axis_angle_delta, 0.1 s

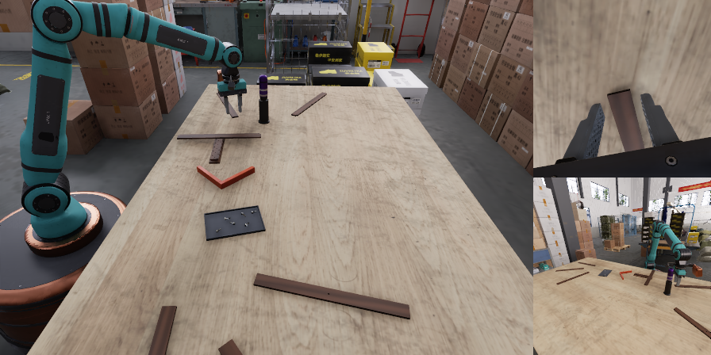R 756 274 32, 1 0 -100, -98 -19 -1, 43. Base. Camera 731 -994 572, 10 81 -58, 99 -13 -1

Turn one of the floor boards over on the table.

position: 0.0 0.1 -0.6; rotation: 0.98 -0.13 0.11 0.1
